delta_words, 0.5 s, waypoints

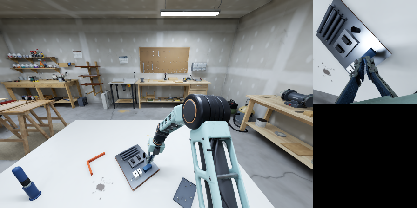R -51 623 514, -32 95 7, 94 30 17, 6. Base. Camera 721, 0 37 93, 100 0 0

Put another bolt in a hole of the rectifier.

R left 37 away 23 tipaway 4 ccw 17 tipright 11 close 6 B500500500
